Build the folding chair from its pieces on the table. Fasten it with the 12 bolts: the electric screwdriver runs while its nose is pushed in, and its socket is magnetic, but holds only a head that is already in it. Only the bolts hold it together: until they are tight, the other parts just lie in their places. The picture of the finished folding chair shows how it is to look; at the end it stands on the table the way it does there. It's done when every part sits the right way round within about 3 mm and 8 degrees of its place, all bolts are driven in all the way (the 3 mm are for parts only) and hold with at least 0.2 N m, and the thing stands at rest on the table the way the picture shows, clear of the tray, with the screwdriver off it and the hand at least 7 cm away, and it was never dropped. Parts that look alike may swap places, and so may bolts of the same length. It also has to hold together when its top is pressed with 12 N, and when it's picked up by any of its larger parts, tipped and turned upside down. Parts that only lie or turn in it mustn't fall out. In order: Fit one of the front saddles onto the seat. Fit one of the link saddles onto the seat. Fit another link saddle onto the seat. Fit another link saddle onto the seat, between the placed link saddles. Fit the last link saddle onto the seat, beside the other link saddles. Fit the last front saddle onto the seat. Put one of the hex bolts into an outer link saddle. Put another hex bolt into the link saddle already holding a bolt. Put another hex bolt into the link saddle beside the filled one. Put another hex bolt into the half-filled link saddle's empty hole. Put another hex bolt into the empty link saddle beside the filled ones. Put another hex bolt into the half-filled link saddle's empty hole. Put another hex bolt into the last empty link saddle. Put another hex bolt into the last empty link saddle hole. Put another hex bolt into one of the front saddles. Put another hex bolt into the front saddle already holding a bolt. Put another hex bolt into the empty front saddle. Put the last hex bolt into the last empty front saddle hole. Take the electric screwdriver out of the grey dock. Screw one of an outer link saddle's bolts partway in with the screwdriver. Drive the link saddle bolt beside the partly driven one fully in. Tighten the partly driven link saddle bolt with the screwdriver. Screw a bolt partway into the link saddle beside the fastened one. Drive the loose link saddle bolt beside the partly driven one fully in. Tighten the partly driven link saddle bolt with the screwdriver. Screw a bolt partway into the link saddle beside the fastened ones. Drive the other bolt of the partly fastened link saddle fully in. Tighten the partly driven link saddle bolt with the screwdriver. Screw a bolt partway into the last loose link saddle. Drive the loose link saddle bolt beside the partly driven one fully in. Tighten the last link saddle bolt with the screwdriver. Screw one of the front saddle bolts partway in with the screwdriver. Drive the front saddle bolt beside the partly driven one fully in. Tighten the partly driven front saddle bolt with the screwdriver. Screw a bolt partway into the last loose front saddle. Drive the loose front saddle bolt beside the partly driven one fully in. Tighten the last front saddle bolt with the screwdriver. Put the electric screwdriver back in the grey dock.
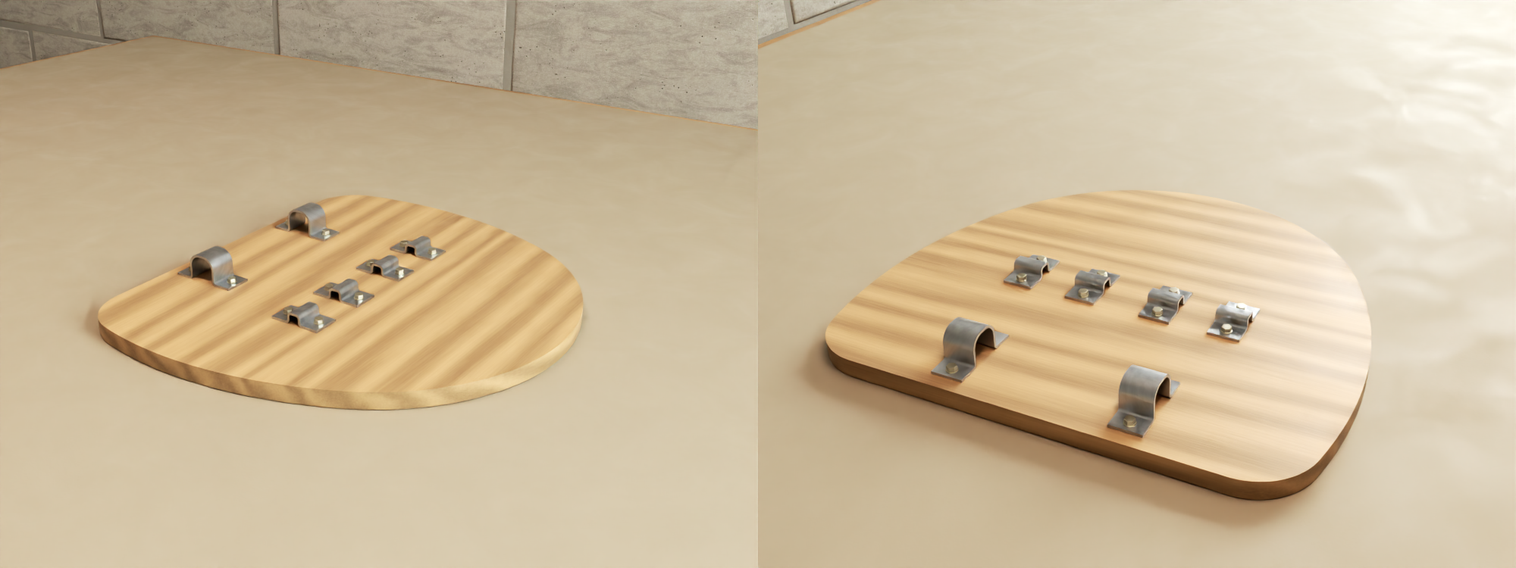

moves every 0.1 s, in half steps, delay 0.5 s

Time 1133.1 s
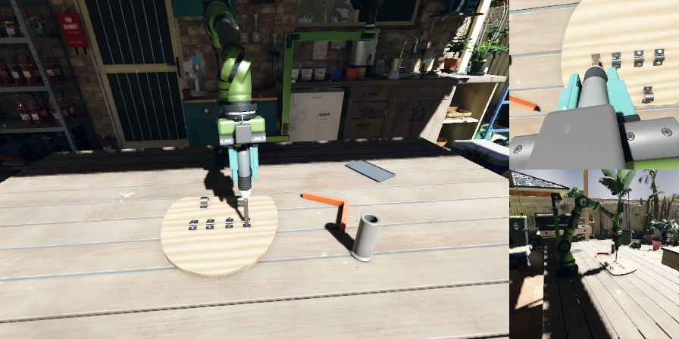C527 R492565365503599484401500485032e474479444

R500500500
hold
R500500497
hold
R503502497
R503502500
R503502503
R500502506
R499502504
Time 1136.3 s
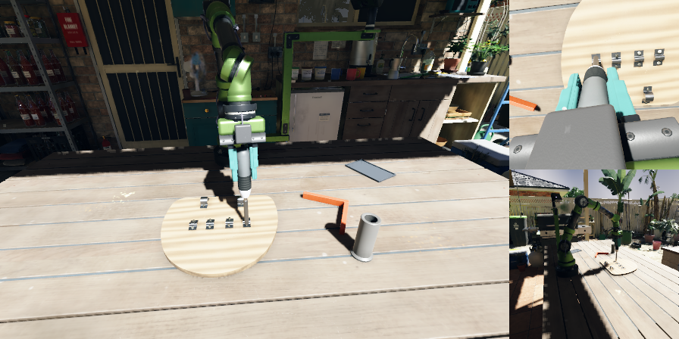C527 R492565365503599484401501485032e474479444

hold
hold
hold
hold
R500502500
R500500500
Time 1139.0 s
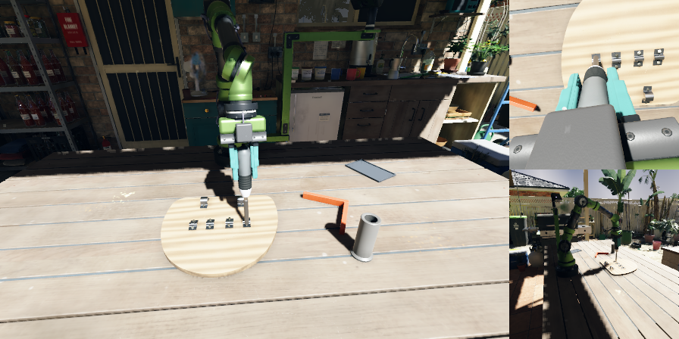C527 R492565365503598483401500485032e474479446

R501502498
hold
R502504501
hold
hold
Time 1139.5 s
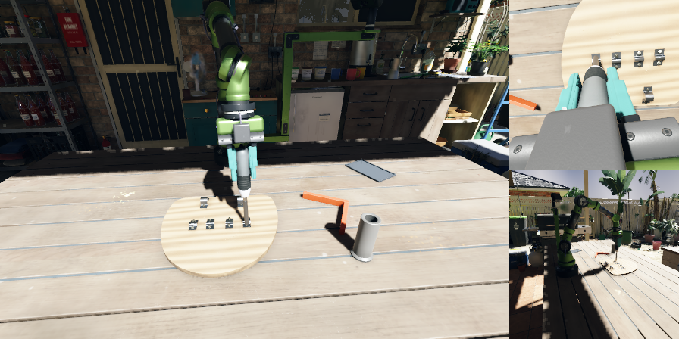C527 R492565365504599484401501485032e474479444

hold
hold
hold
hold
hold
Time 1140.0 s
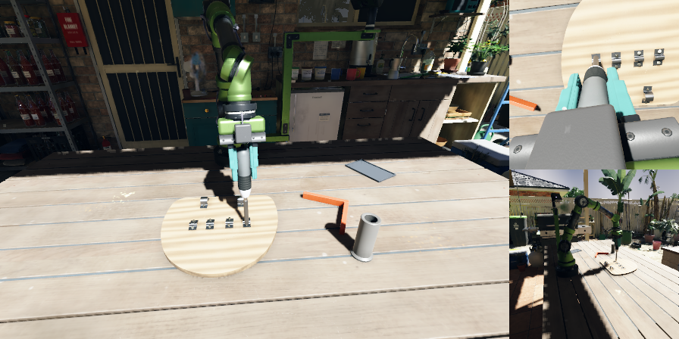C527 R492565365503599484401500485032e474479445

hold
hold
hold
hold
hold
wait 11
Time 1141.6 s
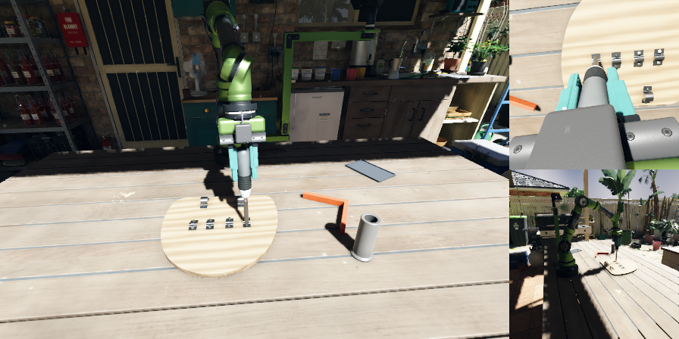C527 R492565365503599484401500485032e474479445

hold
hold
hold
hold
hold
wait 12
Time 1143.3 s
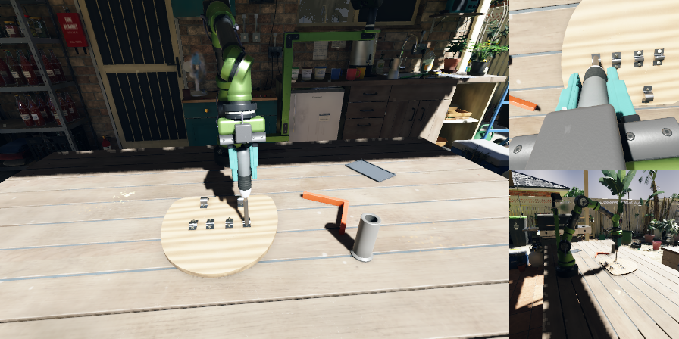C527 R492565365503599484401500485032e474479445

hold
hold
hold
hold
hold
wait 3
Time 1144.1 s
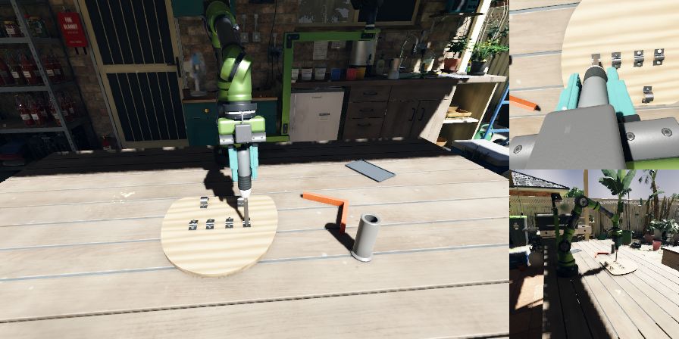C527 R492565365503599484401500485032e474479445

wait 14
R500504500
R498508499
R498510499
R498510499
hold
hold
R500506500
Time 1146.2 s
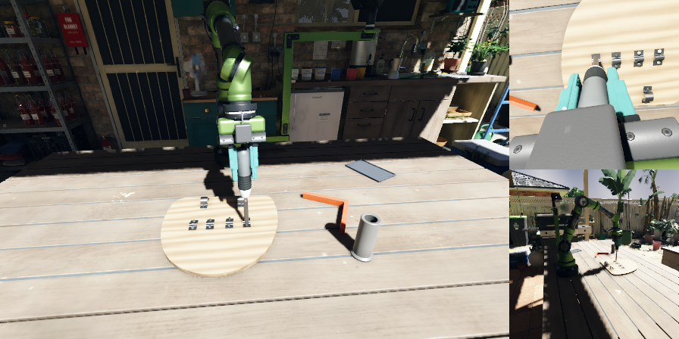C527 R492565365503599484401500485032e474479444

hold
R502506501
hold
R499508502
R497506500
R497506500
